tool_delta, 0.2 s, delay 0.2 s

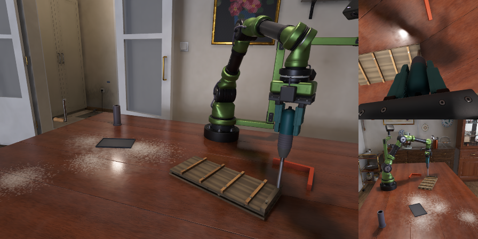R 287 169 538, 5 100 2, 76 -2 -65, 34. Camera 371, 1 27 96, 100 -3 0

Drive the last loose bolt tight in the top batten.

R500467504478500500491
